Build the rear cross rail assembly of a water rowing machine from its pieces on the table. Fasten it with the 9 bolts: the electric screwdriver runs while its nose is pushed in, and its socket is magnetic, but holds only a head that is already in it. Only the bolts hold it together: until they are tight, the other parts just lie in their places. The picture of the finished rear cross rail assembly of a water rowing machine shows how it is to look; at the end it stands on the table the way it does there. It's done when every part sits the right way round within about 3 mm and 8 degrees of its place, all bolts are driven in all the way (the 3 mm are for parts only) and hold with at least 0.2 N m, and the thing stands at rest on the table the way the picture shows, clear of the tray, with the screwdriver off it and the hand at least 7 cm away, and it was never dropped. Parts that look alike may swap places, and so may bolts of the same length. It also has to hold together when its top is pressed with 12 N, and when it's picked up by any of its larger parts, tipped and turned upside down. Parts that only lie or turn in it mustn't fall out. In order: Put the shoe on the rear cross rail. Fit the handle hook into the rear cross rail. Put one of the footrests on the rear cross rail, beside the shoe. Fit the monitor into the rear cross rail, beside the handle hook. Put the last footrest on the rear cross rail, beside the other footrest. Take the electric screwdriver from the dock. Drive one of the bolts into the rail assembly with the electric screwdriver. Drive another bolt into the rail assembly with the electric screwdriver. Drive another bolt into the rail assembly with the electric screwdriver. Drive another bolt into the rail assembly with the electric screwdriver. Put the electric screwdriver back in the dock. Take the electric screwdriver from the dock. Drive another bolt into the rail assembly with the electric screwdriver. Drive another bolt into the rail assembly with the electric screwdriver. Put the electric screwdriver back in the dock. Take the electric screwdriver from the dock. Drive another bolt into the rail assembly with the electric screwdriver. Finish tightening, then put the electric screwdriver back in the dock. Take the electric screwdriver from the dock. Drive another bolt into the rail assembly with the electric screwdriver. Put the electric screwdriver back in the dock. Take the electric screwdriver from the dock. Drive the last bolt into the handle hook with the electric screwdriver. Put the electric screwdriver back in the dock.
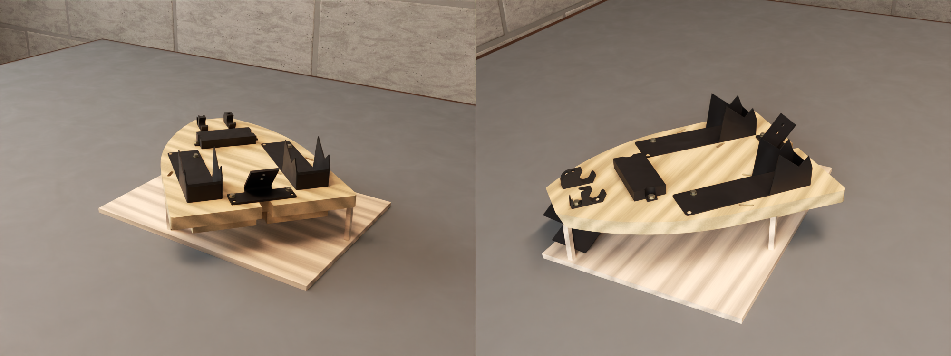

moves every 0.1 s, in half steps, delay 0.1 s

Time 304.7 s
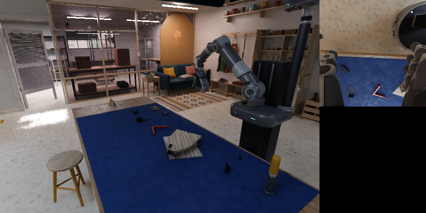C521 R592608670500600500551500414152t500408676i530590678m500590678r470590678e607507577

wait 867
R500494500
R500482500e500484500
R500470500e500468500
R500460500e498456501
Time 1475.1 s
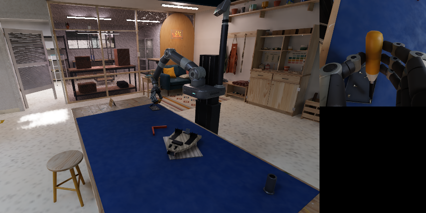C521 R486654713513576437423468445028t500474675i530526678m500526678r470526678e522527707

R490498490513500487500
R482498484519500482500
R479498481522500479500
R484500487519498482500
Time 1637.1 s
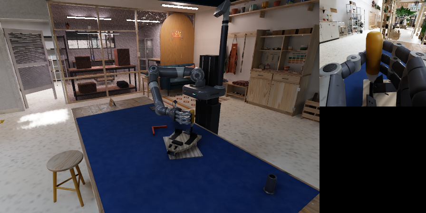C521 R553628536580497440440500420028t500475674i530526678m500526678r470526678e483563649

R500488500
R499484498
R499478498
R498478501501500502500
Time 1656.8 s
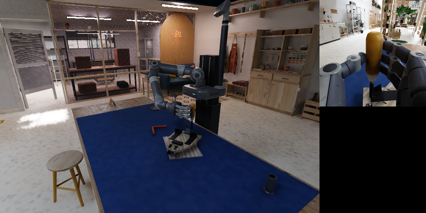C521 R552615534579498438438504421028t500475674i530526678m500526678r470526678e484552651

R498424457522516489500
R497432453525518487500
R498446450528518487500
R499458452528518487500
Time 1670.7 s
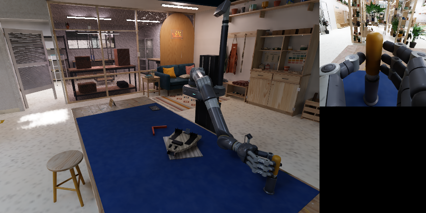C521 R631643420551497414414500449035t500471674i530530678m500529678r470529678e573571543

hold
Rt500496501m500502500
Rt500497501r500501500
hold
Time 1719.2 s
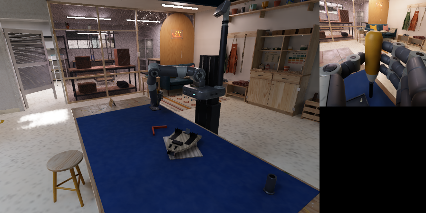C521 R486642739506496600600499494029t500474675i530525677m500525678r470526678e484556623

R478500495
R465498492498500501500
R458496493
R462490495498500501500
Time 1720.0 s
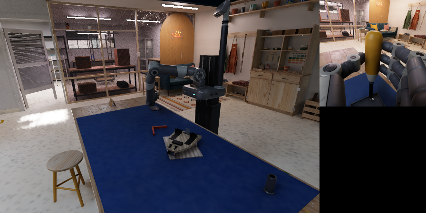C521 R474639737506498600600500494029t500474675i530525677m500525678r470525678e485554623

R500498500
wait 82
Rr500488497
hold
hold
Rr500488496
hold
hold
hold
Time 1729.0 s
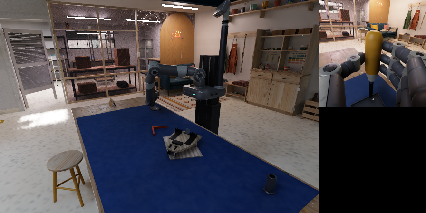C521 R474639737506498600600500494029t500474675i530525677m500525678r470525678e485554623

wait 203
R504494502497502503500
R508490506494506505500
R516486513490510510500
R523484515487512516500e508444538
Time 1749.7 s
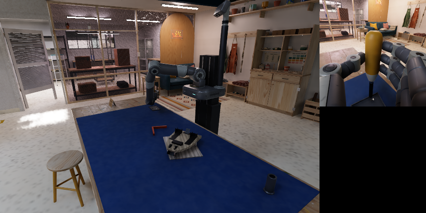C521 R476638738509501600600503491029t500474675i530525677m500525678r470525678e486548625

R530484517484514521500
R534486519482518525500
R535490518482518525500
R538494515482518525500
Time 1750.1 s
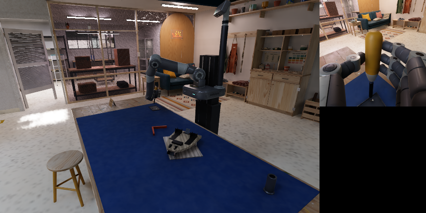C521 R481636742518514597597516480029t500474675i530525677m500525678r470525678e488538633

R543500514485518526500
R544504513486518527500
R542508510486518527500
R541510505486518527500r500488497
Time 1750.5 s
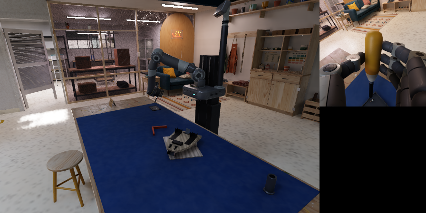C521 R492636745527531591587533463029t500474675i530525677m500525678r470525678e494524644

R539516504487518529500
R540520501487520529500
R536526496489518527500e520474543
R533528493490518529500
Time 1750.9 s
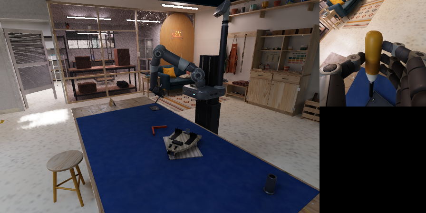C521 R501641745531546583571547448029t500474675i530525677m500526678r470526678e498518653

R532534492492518528500
R529536491493516526500
R521536493494512521500
R515532496496508514500
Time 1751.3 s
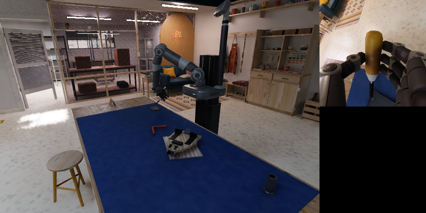C521 R507649743530557577553557437029t500474675i530526677m500526678r470526678e499518659

R506522498498504507500
R503514497r500487496
R502508499498500501500
hold
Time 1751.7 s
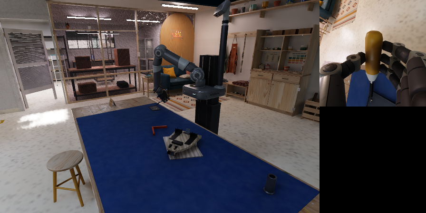C521 R509654743530559575549558435029t500474675i530526677m500526678r470526678e498520660

R500500500
hold
R500498500
hold
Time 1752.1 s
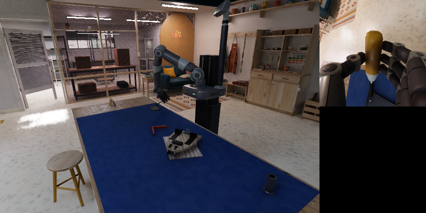C521 R509655743530560575549558435029t500474675i530526677m500526678r470526678e498520660

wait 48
Rr500486495
hold
hold
Rr500487496
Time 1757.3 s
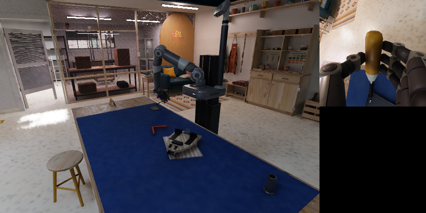C521 R509655743530560575549558435029t500474675i530526677m500526678r470526678e498520660

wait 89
Rr500486495
hold
hold
hold
hold
hold
hold
R500498497496504501500
R500496497487512500500
R500494497483516498500
R499496496480516498500
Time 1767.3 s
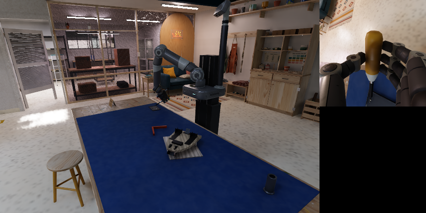C521 R509655743534564569545554429029t500474675i530526677m500526678r470526678e501517665

R495500497484512500500
R490506498493506501500
R487510497
R487510497
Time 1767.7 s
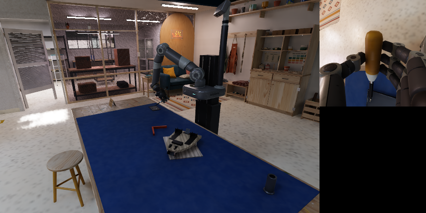C521 R507656742539569561540547421029t500474675i530526677m500526678r470526678e503516669

R490508498
R492504499
R490500498
R491498495498502501500
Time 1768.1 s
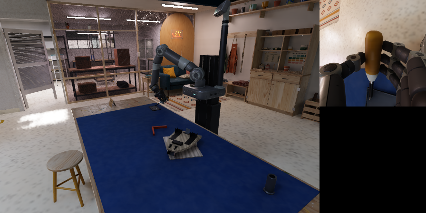C521 R505657742539569561540547421029t500474675i530526677m500526678r470526678e502518669

R492500494498504501500
R489500493500504500500
R486500493500504500500
R484498490500504500500r500487496
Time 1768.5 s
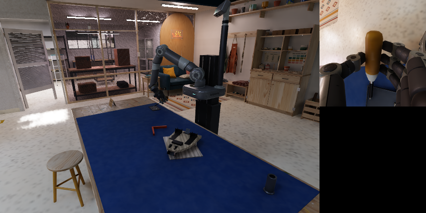C521 R503658741540569560538547420029t500474675i530526677m500526678r470526678e502518670

R484498490500506500500
R480498488500506500500
R479500487500506500500
R479498487501506502500
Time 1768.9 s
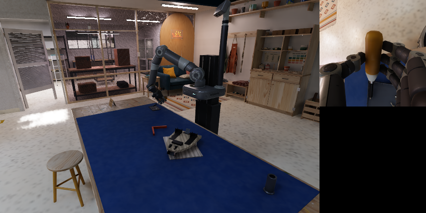C521 R500658738543569558535547419029t500474675i530526677m500526678r470526678e501520670

R480498488500508500500
R478498489500508500500
R481498490500506500500
R483498488500504500500
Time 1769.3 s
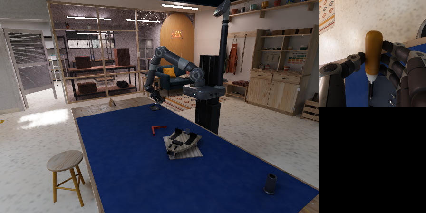C521 R494658735546569555529547417029t500474675i530526677m500526678r470526678e500522669

R487498490500504500500
R489498493500504500500
R492498496
R493498495500502500500
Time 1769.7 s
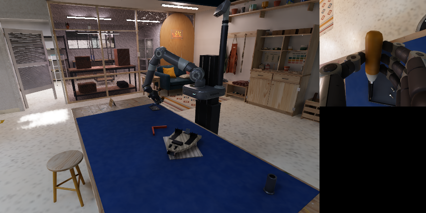C521 R492658734548569554527547416029t500474675i530526677m500526678r470526678e499523669

hold
R496500498
R496500501493506501500
R497498503481514502500
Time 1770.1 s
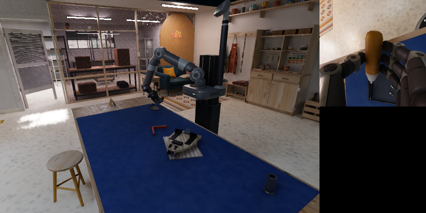C521 R491658733549570553526546415029t500474675i530526677m500526678r470525678e499524670

R497496505473518502500i500488496
R496494508470518501500
R498494507468520503500
R497494505468520503500
